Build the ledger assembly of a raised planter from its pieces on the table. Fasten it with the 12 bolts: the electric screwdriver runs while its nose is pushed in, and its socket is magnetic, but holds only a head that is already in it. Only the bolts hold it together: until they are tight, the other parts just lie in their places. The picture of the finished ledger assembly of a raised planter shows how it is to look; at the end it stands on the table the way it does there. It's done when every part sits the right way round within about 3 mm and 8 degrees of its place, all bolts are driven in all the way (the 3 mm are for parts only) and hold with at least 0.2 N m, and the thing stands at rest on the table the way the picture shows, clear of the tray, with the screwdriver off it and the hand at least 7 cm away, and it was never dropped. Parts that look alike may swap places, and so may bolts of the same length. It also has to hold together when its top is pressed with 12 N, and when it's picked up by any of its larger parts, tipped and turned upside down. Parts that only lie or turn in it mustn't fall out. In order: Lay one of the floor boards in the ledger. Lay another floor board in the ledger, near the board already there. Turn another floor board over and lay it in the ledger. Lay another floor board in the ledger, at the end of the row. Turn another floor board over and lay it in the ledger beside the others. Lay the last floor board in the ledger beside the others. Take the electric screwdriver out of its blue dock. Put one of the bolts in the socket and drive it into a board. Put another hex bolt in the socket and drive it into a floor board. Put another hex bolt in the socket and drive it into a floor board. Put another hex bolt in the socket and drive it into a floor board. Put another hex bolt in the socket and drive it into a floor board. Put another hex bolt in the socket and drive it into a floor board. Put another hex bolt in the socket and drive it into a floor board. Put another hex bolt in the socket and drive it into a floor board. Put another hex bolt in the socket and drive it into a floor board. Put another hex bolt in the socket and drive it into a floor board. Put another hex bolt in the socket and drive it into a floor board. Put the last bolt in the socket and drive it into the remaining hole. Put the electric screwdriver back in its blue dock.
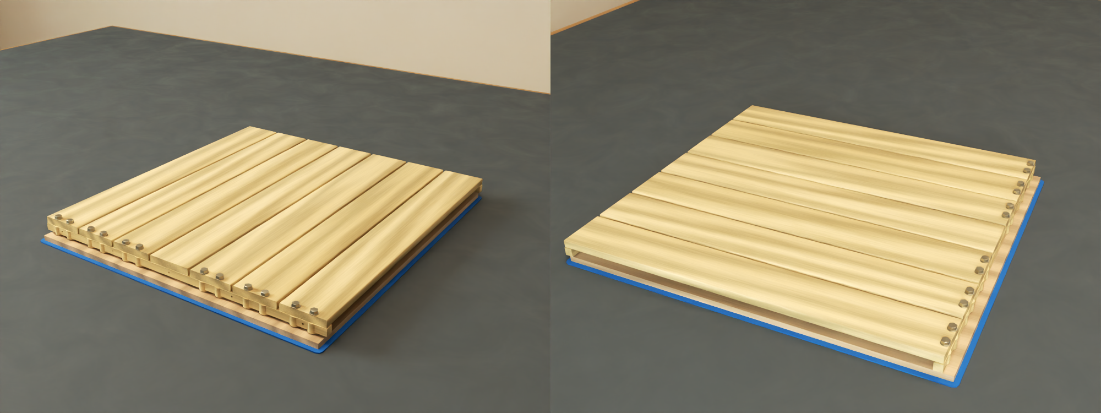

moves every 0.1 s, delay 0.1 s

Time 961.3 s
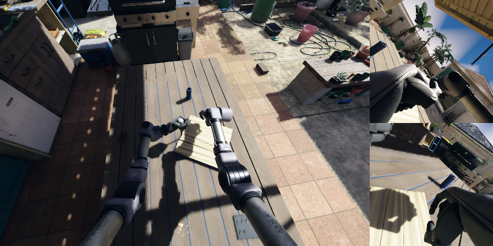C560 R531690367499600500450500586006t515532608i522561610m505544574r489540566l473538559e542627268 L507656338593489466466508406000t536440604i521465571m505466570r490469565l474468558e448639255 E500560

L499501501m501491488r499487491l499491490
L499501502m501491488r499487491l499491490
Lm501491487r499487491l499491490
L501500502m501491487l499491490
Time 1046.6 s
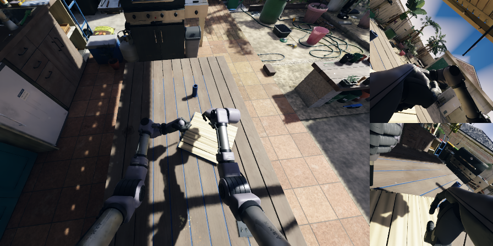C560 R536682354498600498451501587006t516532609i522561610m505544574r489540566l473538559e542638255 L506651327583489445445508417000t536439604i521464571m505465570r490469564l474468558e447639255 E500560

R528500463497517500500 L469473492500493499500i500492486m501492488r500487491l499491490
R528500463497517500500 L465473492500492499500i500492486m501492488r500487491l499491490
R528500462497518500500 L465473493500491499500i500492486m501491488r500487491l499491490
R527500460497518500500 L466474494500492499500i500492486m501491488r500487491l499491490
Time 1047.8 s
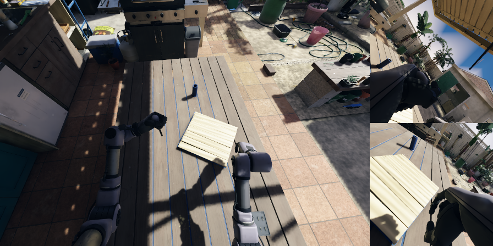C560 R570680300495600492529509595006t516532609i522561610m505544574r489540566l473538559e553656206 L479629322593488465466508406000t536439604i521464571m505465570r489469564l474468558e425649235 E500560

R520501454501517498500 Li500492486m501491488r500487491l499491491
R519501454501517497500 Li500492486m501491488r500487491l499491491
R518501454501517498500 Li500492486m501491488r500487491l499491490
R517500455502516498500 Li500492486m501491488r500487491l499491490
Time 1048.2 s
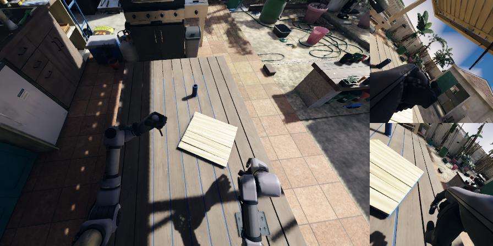C560 R581680277497600495556506583006t516532609i522561610m505544574r489540566l473538559e558653180 L480629322593488465466508406000t536439604i521464571m505465570r489469564l474468558e425649235 E500560

R518500454502516498500 Li500492486m501491488r500487491l499491490
R516501455502516498500 Li500492486m501491488r500487491l499491490
R513501462502514498500 Li500492486m501491488r500487491l499491491
R510501471501511499500 Li500492486m501491488r500487491l499491491
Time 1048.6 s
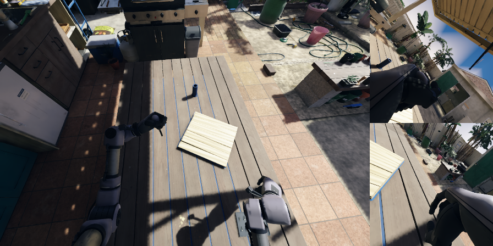C560 R587680260498600499573502569006t516532609i522561610m505544574r489540566l473538559e562646163 L480629322593488465466508406000t536439604i521464571m505465570r489469564l474468558e425649235 E500560

R506500484501506499500 Li500492486m501491488r500487491l499491491
Li500492486m501491488r500487491l499491490
R500501500 Li500492486m501491488r500487491l499491490
Li500492486m501491488r500487491l499491490
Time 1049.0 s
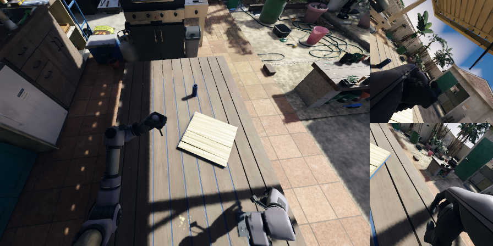C560 R590680251499600501580500561006t516532609i522561610m505544574r489540566l473538559e564641155 L480629322593488465466508406000t536439604i521464571m505465570r489469564l474468558e425649235 E500560

Li500492486m501491488r500487491l499491490
Li500492486m501491489r500487491l499491491 B499500500
Li500492486m501491489r500487491l499491491 B490500500
Li500492486m501491488r500487491l499491491 B475499500
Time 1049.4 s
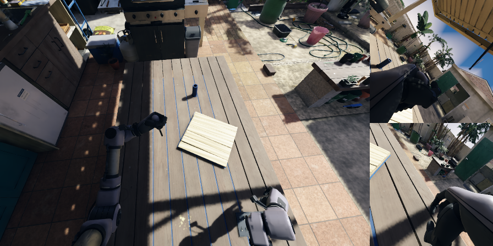C560 R590681251499600500579500561006t516532609i522561610m505544574r489540566l473538559e565641155 L480629322593488465466508406000t536439604i521464571m505465570r489469564l474468558e425649235 E500560

Li500492486m501492488r500487491l499491490 B460499500
Li500492486m501492488r500487491l499491490 B450499500
Li500492486m501492488r500487491l499491490 B447499500
Li500492486m501491488r500487491l499491490 B451499500
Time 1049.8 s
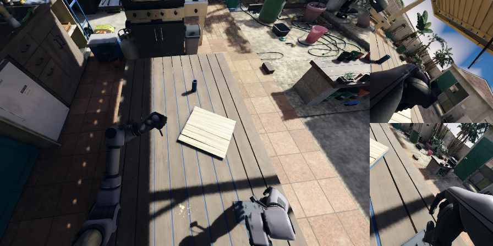C561 R593680244499600500578500562006t516532609i522561610m505544574r489540566l473538559e569640145 L481628314593488466467508406000t536439604i521464571m505465570r489469564l474468558e429648223 E500560

Li500492486m501491488r500487491l499491490 B458499500
Li500492486m501491488r500487490l499491490 B471499500
Li500492486m501491488r500487490l499491491 B488499501
Li500492486m501491488r500487491l499491491
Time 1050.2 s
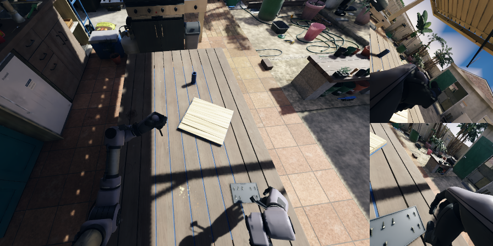C560 R592679250499600500579500561006t516532609i522561610m505544574r489540566l473538559e567638154 L481627320593487466467507406000t536439604i521464571m505465570r489469564l474468558e427647233 E500560

Li500492486m501491488r500487491l499491491
Li500492486m501491488r500487491l499491490
Li500492486m501492488r500487491l499491490
Li500492486m501492488r500487491l499491490
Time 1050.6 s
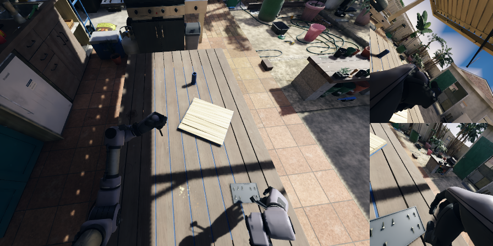C561 R591680249499600500580500560006t516532609i522561610m505544574r489540566l473538559e565640153 L480629321593488464465508407000t536439604i521464571m505465570r489469564l474468558e426648234 E500560

Li500492486m501491488r500487491l499491491
Li500492486m501491488r500487491l499491491
Li500492486m501491488r500487491l499491491
Li500492486m501491488r500487491l499491490
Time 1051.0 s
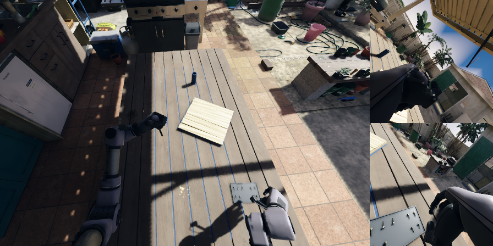C561 R591680249499600500580500560006t516532609i522561610m505544574r489540566l473538559e565640153 L480629321593488464465508407000t536439604i521464571m505465570r489469564l474468558e426648234 E500560

Li500492486m501491488r500487491l499491490
R500502500 Li500492486m501491488r500487491l499491490
R498513500 Li500492486m501491488r500487491l499491490
R496526500 Li500492486m501491489r500487491l499491490
R495535499 Li500492486m501491489r500487491l499491491
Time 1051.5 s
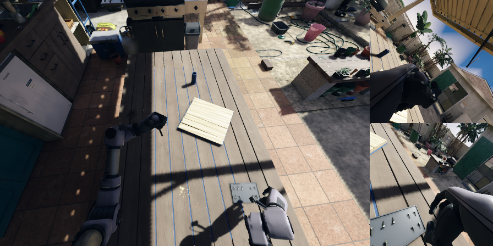C561 R590684249500600500580500560006t516532609i522561610m505544574r489540566l473538559e562641153 L480629321593487464465508407000t536439604i521464571m505465570r489469564l474468558e426648234 E500560

R496539499 Li500492486m501491488r500487491l499491491
R498535499 Li500492486m501492488r500487491l499491490
R499528499 Li500492486m501492488r500487491l499491490
R499515499 Li500492486m501492488r500487491l499491490
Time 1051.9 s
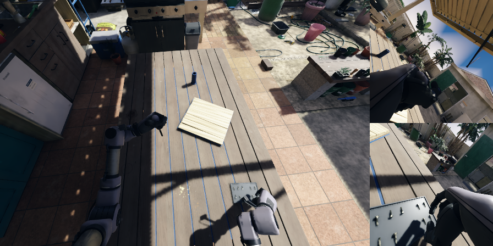C561 R589700249500600500580500560006t516532609i522561610m505544574r489540566l473538559e558641153 L480628321593488464465508407000t536439604i521464571m505465570r489469564l474468558e426648234 E500560

Li500492486m501491488r500487491l499491490
Li500492486m501491488r500487491l499491490
Li500492486m501491488r500487491l499491491
Li500492486m501492488r500487491l499491491
Li500492486m501492488r500487490l499491491
Li500492486m501491488r500487490l499491490
Li500492486m501491488r500487491l499491490
Li500492486m501491488r500487491l499491490
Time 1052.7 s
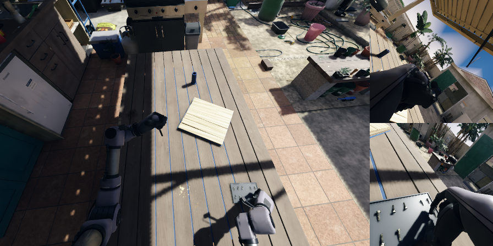C561 R589702249499600500580500560006t516532609i522561610m505544574r489540566l473538559e558641153 L480629321593488464465508407000t536439604i521464571m505465570r489469564l474468558e426648234 E500560

Li500492486m501491488r500487491l499491491
Li500492486m501491488r500487491l499491491
Li500492486m501491488r500487491l499491490
Li500492486m501491488r500487491l499491490
Li500492486m501491488r500487491l499491490
Li500492486m501491488r500487491l499491491
Li500492486m501491488r500487491l499491491
Li500492486m501491488r500487491l499491490
Li500492486m501491488r500487491l499491490
Li500492486m501491488r500487491l499491490
Li500492486m501491488r500487491l499491490
Li500492486m501491488r500487491l499491490
Li500492486m501491488r500487491l499491491
Li500492486m501491488r500487491l499491491
Li500492486m501491488r500487491l499491491
Li500492486m501491488r500487491l499491490
Li500492486m501491488r500487491l499491490
Li500492486m501491488r500487491l499491490
Li500492486m501491488r500487491l499491490
Li500492486m501491488r500487491l499491490
Li500492486m501491488r500487491l499491490
Li500492486m501491488r500487490l499491491
Li500492486m501491488r500487490l499491491
Li500492486m501491488r500487491l499491491
Li500492486m501491488r500487491l499491490
Li500492486m501491488r500487491l499491490
Li500492486m501491488r500487491l499491490
Li500492486m501491488r500487491l499491491
Li500492486m501491488r500487491l499491491
Li500492486m501491488r500487491l499491491
Li500492486m501491488r500487491l499491490
Li500492486m501491488r500487491l499491490
Li500492486m501491488r500487491l499491490
R503502501500498500500 Li500492486m501491488r500487491l499491490
R507504502500496500500 Li500492486m501491488r500487491l499491490
R507503502 Li500492486m501491488r500487491l499491490
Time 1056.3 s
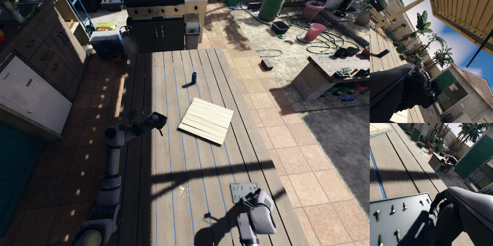C561 R589703249499600500579500562006t516532609i522561610m505544574r489540566l473538559e559641153 L480628321593488464465508407000t536439604i521464571m505465570r489469564l474468558e426648234 E500560

R502501501500499500500 Li500492486m501491488r500487491l499491491
R499500500 Li500492486m501491488r500487491l499491491
Li500492486m501491488r500487491l499491491
Li500492485m501491488r500487491l499491490
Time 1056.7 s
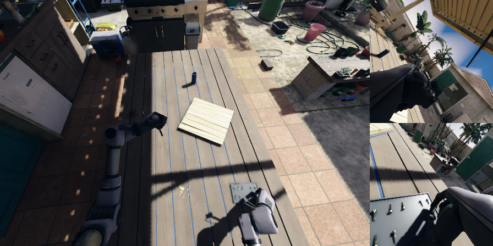C561 R590703249499600500577500563006t516532609i522561610m505544574r489540566l473538559e562641153 L480628321593488464465508407000t536439604i521464571m505465570r489469564l474468558e426648234 E500560

R500501500 Li500492485m501491488r500487491l499491490
R500503501 Li500492486m501491488r500487491l499491490
R500504501 Li500492486m501491489r500487491l499491490
R500504501 Li500492486m501491489r500487491l499491490
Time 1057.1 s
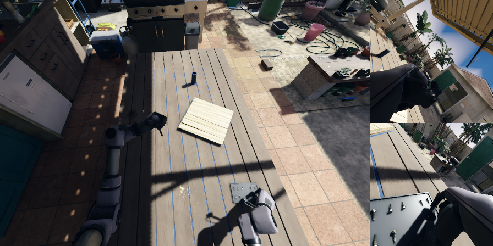C561 R591704249499600500577500563006t516532609i522561610m505544574r489540566l473538559e562641153 L480629321593488464465508407000t536439604i521464571m505465570r489469564l474468558e426648234 E500560

R500505500 Li500492486m501491488r500487490l499491490
R500505500 Li500492486m501492488r500487490l499491490
R500500500 Li500492486m501492488r500487491l499491491
Li500492486m501492488r500487491l499491491
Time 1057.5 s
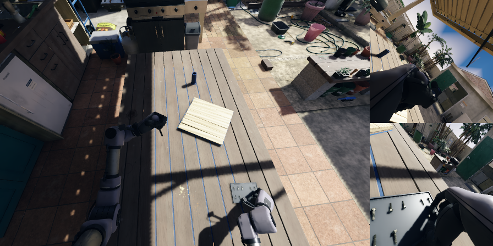C561 R591706249499600500577500563005t516532608i522561609m505544574r489540566l473538559e562641154 L480629321593488464465508407000t536439604i521464571m505465570r489469564l474468558e426648234 E500560

Li500492486m501491488r500487491l499491491
Li500492486m501491488r500487491l499491490
Li500492486m501491488r500487491l499491490
Li500492486m501491488r500487491l499491490
Li500492486m501491488r500487491l499491491
Rt500501500i500499500 Li500492486m501491488r500487491l499491491
R500501501t500504499i500497499m500500499r500500499 Li500492486m501491488r500487491l499491490
R500502501t500507497i499494497m500500497r500500497l500500498 Li500492486m501492488r500487491l499491490
Li500492486m501491488r500487491l499491490
Rm500500497r500500497l500500497 Li500492486m501491488r500487491l499491490
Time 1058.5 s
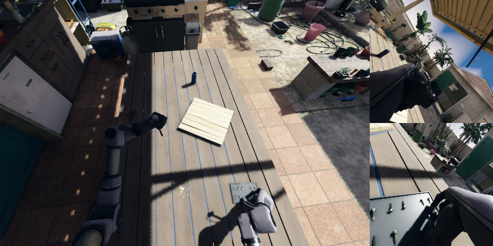C561 R591706250500600500577500563001t516535607i522558609m505544573r489540565l473538559e562641154 L480628321593488464465508407000t536439604i521464571m505465570r489469564l474468558e426648234 E500560

R500501500t500501500i500499500m500500497r500500497 Li500492486m501491488r500487491l499491491
Rt500496503i500503503m500500503r500500503l500500502 Li500492486m501491488r500487491l499491491
R500501500t499495503l500500503 Li500492486m501491488r500487491l499491490
R500500500t499494503i500504502 Li500492486m501491488r500487491l499491490
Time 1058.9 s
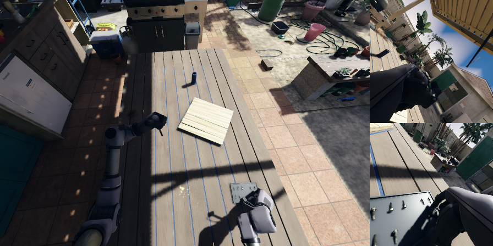C561 R591706250499600500577500563000t516538606i522555607m505544570r489540562l473537557e562641154 L480628321593488464465508407000t536439604i521464571m505465570r489469564l474468558e426648234 E500560

Ri500504502 Li500492486m501491488r500487491l499491490
Rt500496503 Li500492486m501491488r500487491l499491490
Rt500496502 Li500492486m501491488r500487491l499491490
Ri500502501 Li500492486m501491488r500487491l499491491
Rt500501501i500499500 Li500492486m501491488r500487491l499491491
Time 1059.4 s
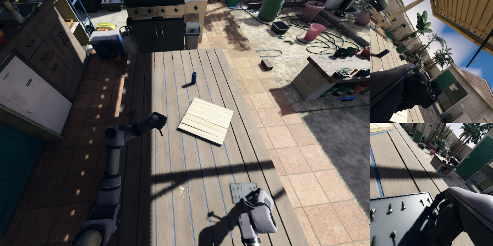C561 R591706250500600500577500563003t516534608i522559610m505544574r489540566l473538559e562641154 L480629321593487464465508407000t536439604i521464571m505465570r489469564l474468558e426648234 E500560

R499502499t500502500 Li500492486m501491488r500487491l499491491
R499502498t501505498i500496498m500500498r500500498l500500499 Li500492485m501491488r500487491l499491490
Rt501506497i500495497m500500497r500500497l500500497 Li500492485m501491488r500487490l499491490
Rm500500497 Li500492486m501491488r500487490l499491490
Rt500503499i500497499m500500497r500500497 Li500492486m501491488r500487491l499491490
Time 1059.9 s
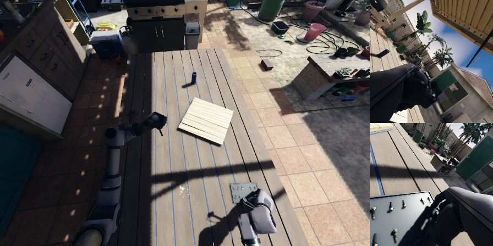C561 R591706249499600500577500563000t516539606i522555607m505544572r489540564l473538558e562641154 L480629321593487464465508407000t536439604i521464570m505465570r489469564l474468558e426648234 E500560

Rt500502500m500500497r500500497l500500498 Li500492486m501491488r500487491l499491491
Rt500502500m500500497l500500498 Li500492486m501491488r500487491l499491491
Rt500503500i500498500m500500497r500500497l500500498 Li500492486m501491488r500487491l499491491
Ri500497499m500500497l500501498 Li500492486m501491488r500487491l499491490
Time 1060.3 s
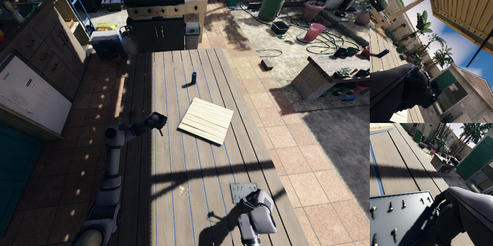C561 R591706249499600500577500563000t516540606i521553607m505544568r489540561l473538555e562641154 L480628321593488464465508407000t536439604i521464571m505465570r489469564l474468558e426648234 E500560

Rm500500497r500501497l500501498 Li500492486m501491488r500487491l499491490
Rt501503499i500496499m500500497l500501498 Li500492486m501491488r500487491l499491490
R500497500m500500497r500501498l500501498 Li500492486m501491488r500487491l499491490
R500493500t501504499m500501498r500501498 Li500492486m501491488r500487491l499491490
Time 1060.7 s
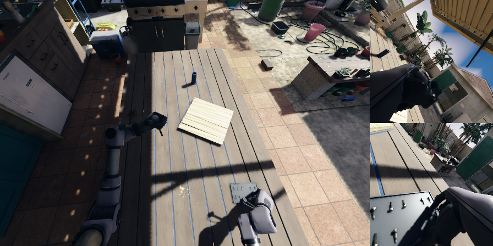C561 R591706249499600500577500563000t516541607i521553608m505544565r488541557l473539553e562641154 L480629321593488464465508407000t536439604i521464571m505465570r489469564l474468558e426648234 E500560

R500491500i500496498r500501499l500501499 Li500492486m501491488r500487491l499491490
R500490500m500501499r500502499l500501499 Li500492486m501491488r500487491l499491491
R500493500t501504498 Li500492486m501491488r500487491l499491491
Li500492486m501491488r500487491l499491491
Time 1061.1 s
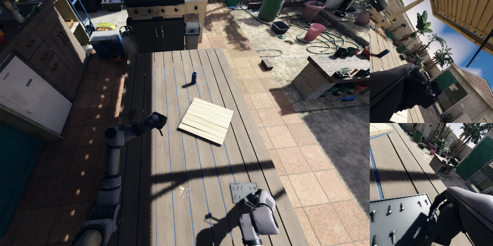C561 R591702249500600500577500563000t516541607i521552609m505545563r488543556l472540551e562641153 L480628321593488464465508407000t536439604i521464571m505465570r489469564l474468558e426648234 E500560

Rt500503499i500497498m500500502r500499501l500500501 Li500492486m501491488r500487491l499491490
Rr500499502 Li500492486m501491488r500487491l499491490
Rm500499503l500499502 Li500492486m501491488r500487491l499491490
Rr500499502 Li500492486m501491488r500487491l499491490
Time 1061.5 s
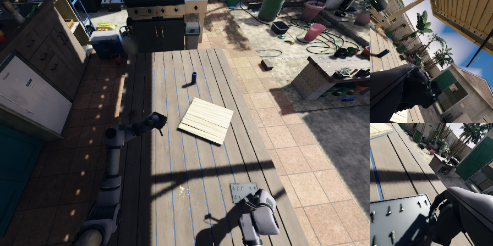C561 R591702249500600500577500563000t515541607i521552609m505545564r488542557l472540552e562641153 L480628321593488464465508407000t536439604i521464571m505465570r489469564l474468558e426648234 E500560

Li500492486m501491488r500487491l499491490
Rt501502499m500500501l500500501 Li500492486m501491488r500487491l499491490
Li500492486m501491488r500487491l499491490
Li500492486m501491488r500487491l499491491
Li500492486m501491488r500487491l499491491
Li500492486m501491488r500487491l499491490
Li500492486m501491488r500487491l499491490
Li500492486m501491488r500487490l499491490
Li500492486m501491488r500487490l499491490
Li500492486m501491488r500487491l499491490
Li500492486m501491489r500487491l499491491
Li500492486m501491489r500487491l499491491
Li500492486m501491488r500487491l499491491
Li500492485m501492488r500487491l499491490
Li500492485m501492488r500487491l499491490
Li500492486m501492488r500487491l499491490
Li500492486m501491488r500487491l499491490
Li500492486m501491488r500487491l499491490
Li500492486m501491488r500487491l499491491
Li500492486m501492488r500487491l499491491
Li500492486m501492488r500487491l499491491
Rt502502500 Li500492486m501492488r500487491l499491490
